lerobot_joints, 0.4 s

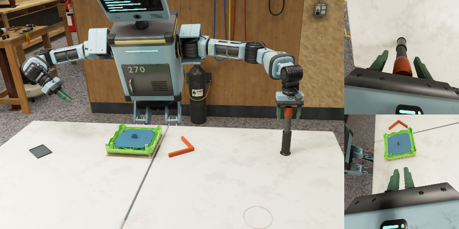R joints 49 82 -26 111 -53 75 -69, 394 -327 262, 1 73 -68, 100 -1 0, 14. L joints 95 78 -76 59 88 -85 -20, 428 705 178, 2 1 -100, 0 -100 -1, 70. Torso joints 447. Base. Camera 1838 442 868, -89 -16 -42, -15 99 -7
{"right_j1.pos": 49.1, "right_j2.pos": 81.8, "right_j3.pos": -25.6, "right_j4.pos": 111.1, "right_j5.pos": -52.9, "right_j6.pos": 75.5, "right_j7.pos": -69.3, "right_grip.pos": 12, "left_j1.pos": 95.3, "left_j2.pos": 78.4, "left_j3.pos": -75.6, "left_j4.pos": 59.1, "left_j5.pos": 88.1, "left_j6.pos": -85.4, "left_j7.pos": -19.7, "left_grip.pos": 63, "t1.pos": 447.4, "forward.pos": 0.0, "left.pos": 0.0, "turn_left.pos": 0.0}

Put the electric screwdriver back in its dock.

{"right_j1.pos": 49.0, "right_j2.pos": 81.9, "right_j3.pos": -25.6, "right_j4.pos": 111.1, "right_j5.pos": -52.9, "right_j6.pos": 75.5, "right_j7.pos": -69.4, "right_grip.pos": 12, "left_j1.pos": 96.6, "left_j2.pos": 78.5, "left_j3.pos": -74.9, "left_j4.pos": 59.6, "left_j5.pos": 87.3, "left_j6.pos": -87.3, "left_j7.pos": -19.4, "left_grip.pos": 63, "t1.pos": 447.4, "forward.pos": 0.1, "left.pos": 0.0, "turn_left.pos": 0.0}
